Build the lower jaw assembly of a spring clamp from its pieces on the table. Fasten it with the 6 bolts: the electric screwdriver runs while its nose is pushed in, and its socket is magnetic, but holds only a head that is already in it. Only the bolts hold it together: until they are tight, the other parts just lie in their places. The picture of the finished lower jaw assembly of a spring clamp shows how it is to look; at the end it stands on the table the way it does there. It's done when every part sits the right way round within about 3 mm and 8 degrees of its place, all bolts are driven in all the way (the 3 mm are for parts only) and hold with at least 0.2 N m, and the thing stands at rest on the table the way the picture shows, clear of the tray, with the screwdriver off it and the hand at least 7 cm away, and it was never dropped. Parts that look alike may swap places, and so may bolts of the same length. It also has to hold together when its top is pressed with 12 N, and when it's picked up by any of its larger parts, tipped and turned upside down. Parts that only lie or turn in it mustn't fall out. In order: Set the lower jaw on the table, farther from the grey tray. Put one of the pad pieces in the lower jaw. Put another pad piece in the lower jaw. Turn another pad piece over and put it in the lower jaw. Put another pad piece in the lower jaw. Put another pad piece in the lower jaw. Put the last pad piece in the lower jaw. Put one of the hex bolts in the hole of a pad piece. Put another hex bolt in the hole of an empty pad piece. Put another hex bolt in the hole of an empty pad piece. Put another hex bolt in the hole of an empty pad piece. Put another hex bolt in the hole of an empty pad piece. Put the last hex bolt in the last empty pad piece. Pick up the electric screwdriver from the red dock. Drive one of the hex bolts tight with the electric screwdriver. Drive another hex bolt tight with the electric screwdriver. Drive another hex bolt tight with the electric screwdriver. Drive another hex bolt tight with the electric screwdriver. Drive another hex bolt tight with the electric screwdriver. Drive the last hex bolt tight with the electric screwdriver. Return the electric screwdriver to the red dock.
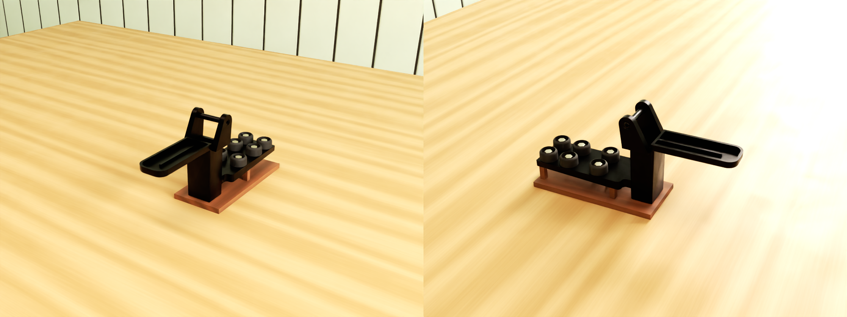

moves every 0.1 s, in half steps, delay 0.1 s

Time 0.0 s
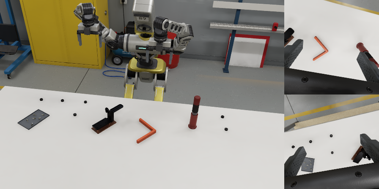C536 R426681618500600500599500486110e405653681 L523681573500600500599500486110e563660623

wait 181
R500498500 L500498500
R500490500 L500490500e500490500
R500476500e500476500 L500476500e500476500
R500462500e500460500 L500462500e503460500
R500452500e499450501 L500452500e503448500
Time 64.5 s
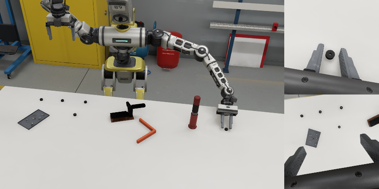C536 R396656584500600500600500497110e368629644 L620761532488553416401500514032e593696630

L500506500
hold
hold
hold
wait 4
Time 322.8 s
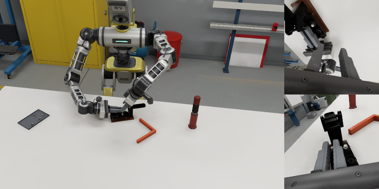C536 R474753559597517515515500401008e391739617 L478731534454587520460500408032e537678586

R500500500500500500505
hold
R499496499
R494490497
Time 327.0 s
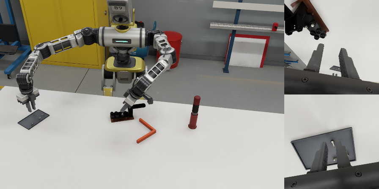C536 R344756558500600500556500583017e348698630 L478731534454587520460500408032e537678586

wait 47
R500502500
R500506500
R500512500
R500516500
R500520500
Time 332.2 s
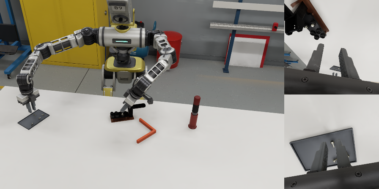C536 R344758558500600500556500583017e348698630 L478731534454587520460500408032e537678586

R499520499
R499518499
R500516500
R500514500
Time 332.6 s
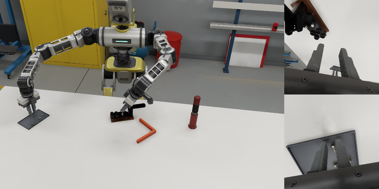C536 R344762558500600500556500583017e349700629 L478731534454587520460500408032e537678586

R500510500
hold
R500502500
hold
hold
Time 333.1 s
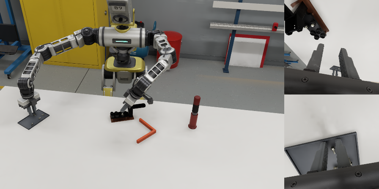C536 R344764558500600500556500583017e349700629 L478731534454587520460500408032e537678586

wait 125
R500500500500500500483
hold
hold
hold
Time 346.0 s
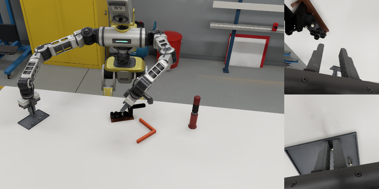C536 R344764558500600500556500583008e349700629 L478731534454587520460500408032e537678586

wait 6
R500498500
R500492500
R503484500499498499500
R511480500500488494500
R523476499500478492500
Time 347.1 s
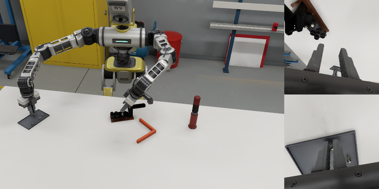C536 R344761558501600500554500584008e349700630 L478731534454587520460500408032e537678586

R544476497500462486500
R562476498498448482500
R576482495495436476500
R582486494492428473500
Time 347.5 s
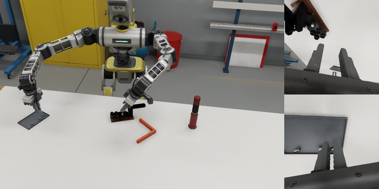C536 R355756557512599500523497597008e349699629 L478731534454587520460500408032e537678586

R585492497488424472500
R585494500483426471500
R586494499481428468500
R588492497476428470500
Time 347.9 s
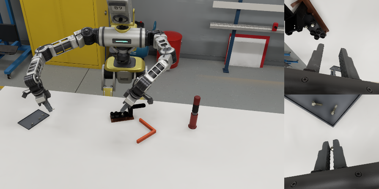C536 R374754557533594503467508594008e350701627 L478731534454587520460500408032e537678586

R586492496474430470500
R586492496469432468500
R586492496465434467500
R585492497462436467500
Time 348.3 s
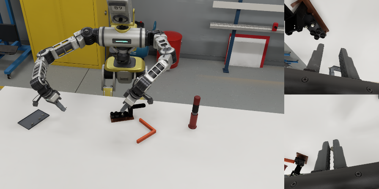C536 R393752556552585506430539560008e354705624 L478731534454587520460500408032e537678586

R583490496459438467500
R583490496455440466500
R585490497452444466500
R586488499449446466500
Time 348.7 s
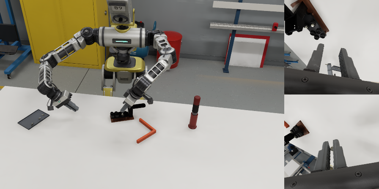C536 R412750555569572509427568506008e358711620 L478731534454587520460500408032e537678586

R586488496447448466500
R585490494445452465500
R583490493442456462500
R583490493439458462500
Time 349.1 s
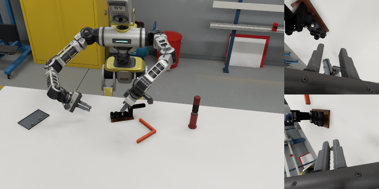C536 R431748553582556511455575452008e365718617 L478731534454587520460500408032e537678586

R582488494438462464500
R582490494435466464500
R583494496434470463500
R582496494435474464500
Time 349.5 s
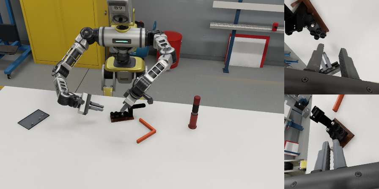C536 R450746552592537513493548413008e375726613 L478731534454587520460500408032e537678586

R575498496442480468500
R562502498451484473500
R542510499464490480500
R527516498478494488500
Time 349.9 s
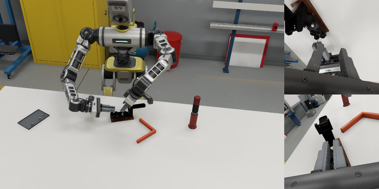C536 R465746551596522515514508401008e388733611 L478731534454587520460500408032e537678586

R513520498490498496500
R504518498
R499514499500500500500
R499508499
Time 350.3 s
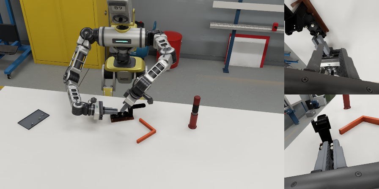C536 R468749551597519515515501401008e392734611 L478731534454587520460500408032e537678586

hold
hold
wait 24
R501502501499500499500
R501504501500500497500
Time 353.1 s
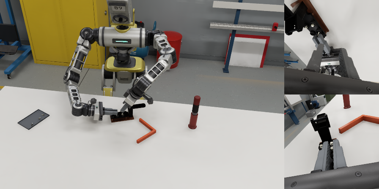C536 R468750550597519515515501401008e392734611 L478731534454587520460500408032e537678586

R501506501500500497500
hold
R499504501
R497502503
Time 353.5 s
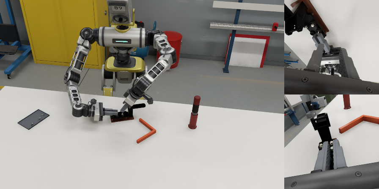C536 R468751551597518515515500401008e393735611 L478731534454587520460500408032e537678586

hold
R499502499
hold
R500502497
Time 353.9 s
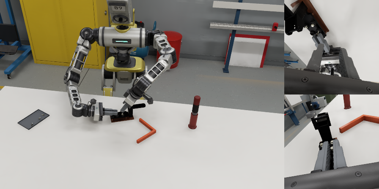C536 R467751551597517515515500401008e393735611 L478731534454587520460500408032e537678586

R501502496
R503500497
R504500498
R506502500
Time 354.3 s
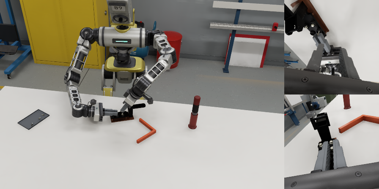C536 R468751550597518515515500401008e393735611 L478731534454587520460500408032e537678586

R504502504
R502502507
R499500504
R496500502
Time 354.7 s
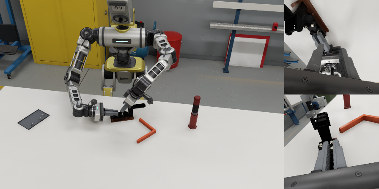C536 R468752551597518515515500401008e393735611 L478731534454587520460500408032e537678586

R496500499
hold
R500500497
hold
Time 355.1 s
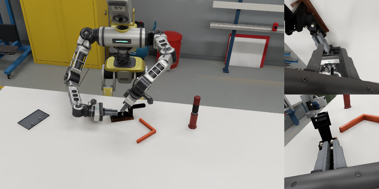C536 R468752551597518515515500401008e393735612 L478731534454587520460500408032e537678586

R501502499
hold
R500504500
hold
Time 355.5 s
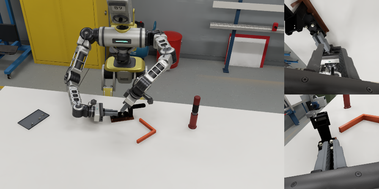C536 R468752551597518515515500401008e393735611 L478731534454587520460500408032e537678586

hold
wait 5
R500502500
hold
R500500500
